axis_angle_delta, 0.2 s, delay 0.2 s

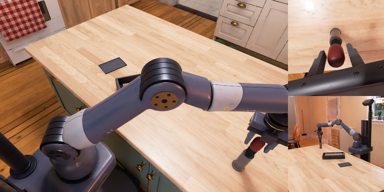R 392 -525 172, -1 -1 -100, 0 -100 1, 50. Base. Camera -71 -369 748, 58 35 -74, 53 -85 0

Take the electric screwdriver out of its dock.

position: -0.1 0.0 -1.9; rotation: -0.66 -0.49 -0.57 0.1
base: 0.0 0.0 0.0
